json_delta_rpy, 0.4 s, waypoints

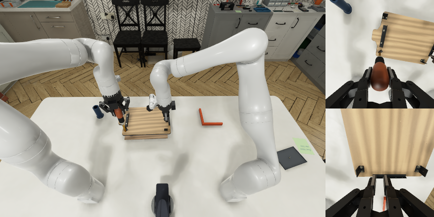R 409 -28 898, 0 -11 -99, 100 3 0, 17. L 354 208 1024, 0 0 -100, 22 -98 0, 34. Camera -84 -1 1581, 63 -1 -77, -1 -100 0

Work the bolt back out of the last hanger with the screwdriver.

{"right": {"position": {"x": 0.2, "y": -0.1, "z": 0.3}, "grip": 0.15}, "left": {"position": {"x": 0.3, "y": -0.4, "z": 1.6}, "rotation": {"roll": -0.3, "pitch": -0.3, "yaw": 0.0}, "grip": 0.00}}
